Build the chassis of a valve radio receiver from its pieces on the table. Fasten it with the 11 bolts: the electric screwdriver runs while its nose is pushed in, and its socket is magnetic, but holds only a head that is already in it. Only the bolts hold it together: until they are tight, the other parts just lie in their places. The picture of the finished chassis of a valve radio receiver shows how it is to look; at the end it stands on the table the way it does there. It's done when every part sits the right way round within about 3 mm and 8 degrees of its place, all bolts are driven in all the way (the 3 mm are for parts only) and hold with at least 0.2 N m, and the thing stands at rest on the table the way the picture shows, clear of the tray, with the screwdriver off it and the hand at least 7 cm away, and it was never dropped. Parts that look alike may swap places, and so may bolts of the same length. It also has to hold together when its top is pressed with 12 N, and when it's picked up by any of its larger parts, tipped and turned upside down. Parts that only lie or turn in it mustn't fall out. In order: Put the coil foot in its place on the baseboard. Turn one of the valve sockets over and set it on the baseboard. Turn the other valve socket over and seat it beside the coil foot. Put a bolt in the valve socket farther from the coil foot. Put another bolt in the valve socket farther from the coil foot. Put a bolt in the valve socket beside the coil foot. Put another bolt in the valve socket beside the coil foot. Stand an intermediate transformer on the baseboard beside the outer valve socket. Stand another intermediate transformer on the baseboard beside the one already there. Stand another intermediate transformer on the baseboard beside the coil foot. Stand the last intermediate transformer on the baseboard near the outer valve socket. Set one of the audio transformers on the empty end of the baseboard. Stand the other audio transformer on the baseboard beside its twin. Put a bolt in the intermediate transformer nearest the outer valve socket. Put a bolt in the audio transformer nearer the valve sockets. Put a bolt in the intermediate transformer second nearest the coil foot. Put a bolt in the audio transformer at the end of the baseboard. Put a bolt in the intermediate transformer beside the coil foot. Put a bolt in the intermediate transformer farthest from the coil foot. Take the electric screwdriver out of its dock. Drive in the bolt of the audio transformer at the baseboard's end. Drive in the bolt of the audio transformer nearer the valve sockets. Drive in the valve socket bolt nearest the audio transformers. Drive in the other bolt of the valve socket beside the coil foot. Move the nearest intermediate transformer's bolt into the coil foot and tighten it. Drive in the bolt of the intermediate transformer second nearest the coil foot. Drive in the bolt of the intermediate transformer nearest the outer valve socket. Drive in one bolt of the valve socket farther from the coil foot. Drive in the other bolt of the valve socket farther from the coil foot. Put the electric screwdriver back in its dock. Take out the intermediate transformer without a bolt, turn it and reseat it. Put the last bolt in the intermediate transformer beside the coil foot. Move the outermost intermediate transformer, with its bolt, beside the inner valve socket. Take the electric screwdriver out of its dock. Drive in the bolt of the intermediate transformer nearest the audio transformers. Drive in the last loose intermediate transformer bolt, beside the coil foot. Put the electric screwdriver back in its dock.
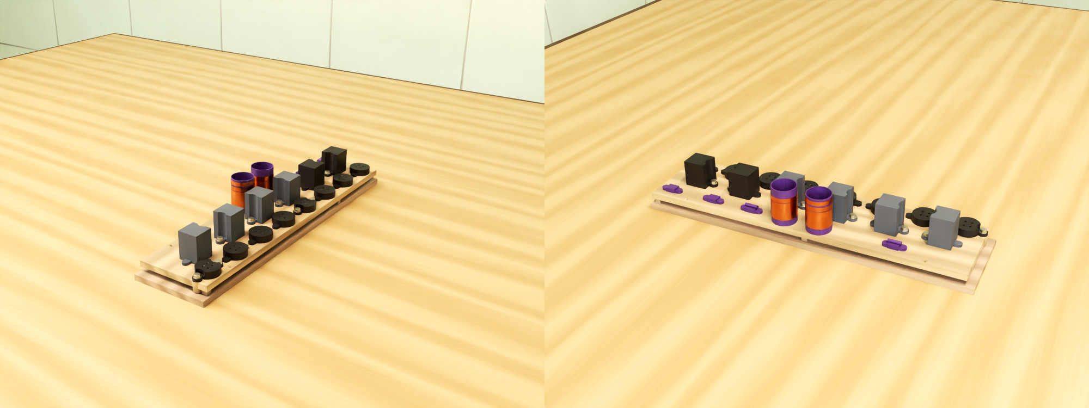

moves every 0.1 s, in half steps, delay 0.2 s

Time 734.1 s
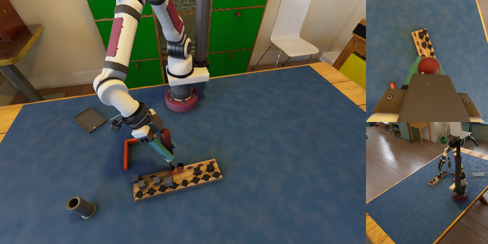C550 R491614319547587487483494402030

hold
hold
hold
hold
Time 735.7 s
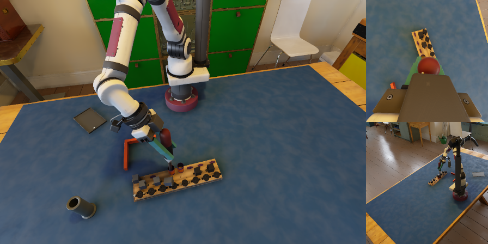C550 R491614319547587487483494402030

hold
hold
hold
R498494501
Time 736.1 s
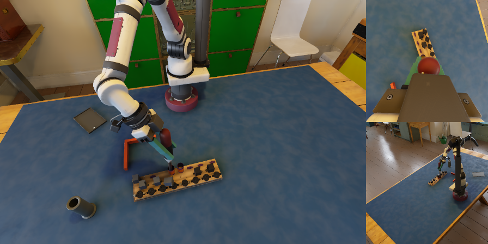C550 R491614319547587487483494402030

R498476501
R497458497
R487448487500504500500
R472448476503508500500
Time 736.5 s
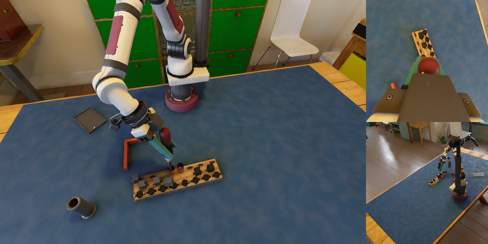C550 R490611319547587487482494402030

R451470460506514498500
R437498448506518498500
R434522448504518499500
R445536455503516500500
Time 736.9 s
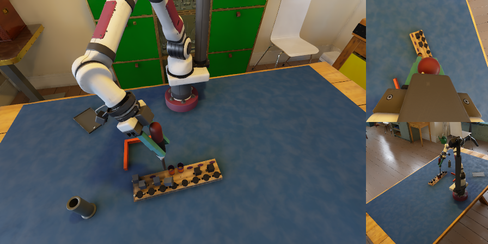C550 R483603312547587486475498403030

R467542473501512502500
R488538489
R497524497
R500508500
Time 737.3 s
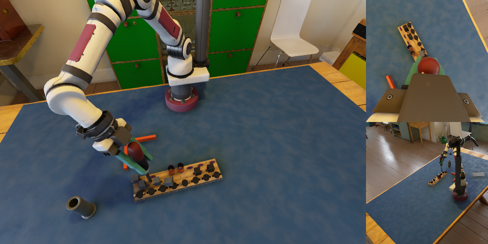C550 R473609305546587484466501406030

hold
hold
hold
hold
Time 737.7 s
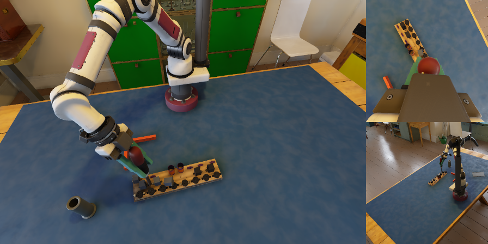C550 R473612304545588484466500406030

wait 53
R501498502
R504500505
R507502505
R507502505
R507502505
R505502503
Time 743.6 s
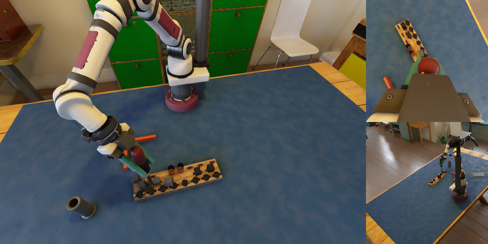C550 R474613305545588483466500406030

R503504503
R501504502
R498504501
R494504499
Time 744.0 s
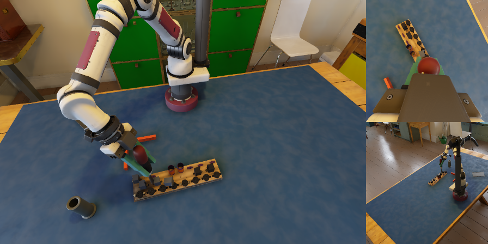C550 R475614306545588483466500406030

hold
R499502498
R503500500
R504502502
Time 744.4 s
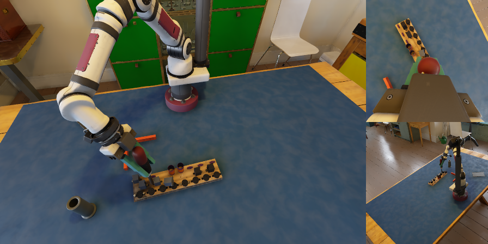C550 R475615306546588484466500406030

R503502503
R500500503
R497500503
R496500498
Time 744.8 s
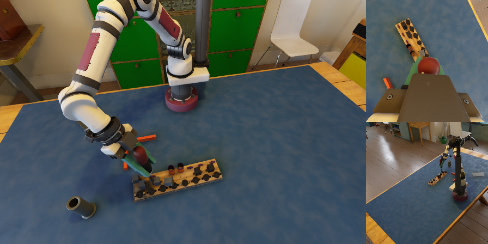C550 R475615306545588483466500406030

hold
R502498499
R503496500
R503498500
